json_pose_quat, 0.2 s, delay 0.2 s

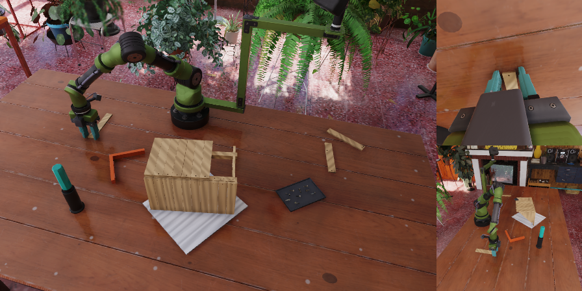R 237 -347 15, 1 0 -100, 2 -100 0, 38. Camera 1028 377 887, -70 -17 -70, -25 97 2
{"arm": {"position": [0.237, -0.347, 0.015], "rotation": [0.001, -1.000, -0.012, -0.003], "gripper": 0.038}}

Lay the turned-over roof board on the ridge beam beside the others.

{"arm": {"position": [0.231, -0.348, 0.032], "rotation": [0.000, -1.000, -0.013, -0.003], "gripper": 0.041}}
